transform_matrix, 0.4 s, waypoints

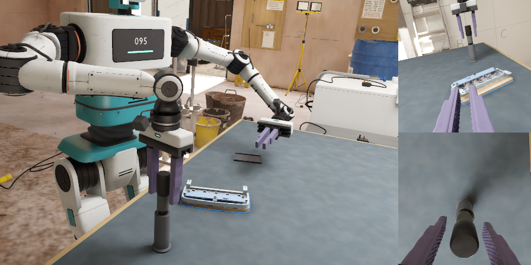R 476 -200 153, 0 0 -100, -100 -1 0, 60. L 424 329 132, 19 -96 -20, -98 -18 -5, 15. Base. Camera 1008 -716 566, -61 72 -33, 75 66 6
right matrix: 0.010 -1.000 0.004 0.476 -1.000 -0.010 -0.004 -0.200 0.004 -0.004 -1.000 0.153; gripper: 0.060
left matrix: -0.008 -0.982 0.189 0.424 -0.208 -0.183 -0.961 0.329 0.978 -0.047 -0.203 0.132; gripper: 0.015
base: 0.000 0.000 0.000

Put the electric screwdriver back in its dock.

right matrix: 0.010 -1.000 0.003 0.476 -1.000 -0.010 -0.004 -0.200 0.004 -0.003 -1.000 0.227
